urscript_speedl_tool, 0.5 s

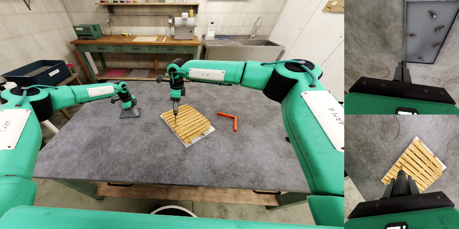R 22 409 498, 0 100 0, 12 0 99, 34. L -250 558 591, 30 95 -7, 8 5 100, 2. Base. Camera 599, 0 69 72, 100 0 0

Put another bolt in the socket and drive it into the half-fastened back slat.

speedl(in_tool([0.000, 0.000, 0.001, 0.00, 0.00, 0.00]), a=5) # right
rq_move(198) # right
speedl(in_tool([-0.065, -0.031, 0.014, -0.19, -0.61, 1.71]), a=5) # left
rq_move(255) # left
set_base([0.000, 0.000, 0.000])
